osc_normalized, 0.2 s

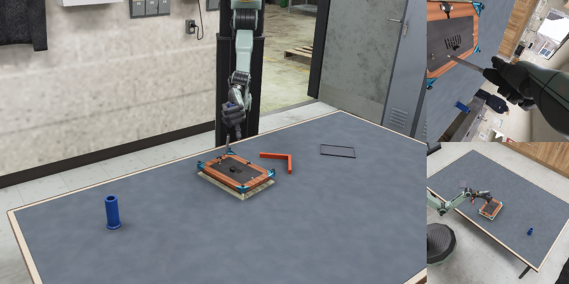R 753 -176 228, 53 -80 -30, 81 58 -11, 0, tips 81 114 94, 28 39 88, 7 36 72, -16 35 61. Base. Camera 2132 -265 836, -90 5 -44, 5 100 1

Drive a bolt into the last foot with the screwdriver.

[0.041, -0.058, 0.000, 0.013, 0.006, 0.222, 1.00, 0.000, 0.000, 0.000, 0.000, 0.000, 0.000, 0.000, 0.000, 0.000, 0.000, 0.000, 0.000, 0.000, 0.000, 0.000]
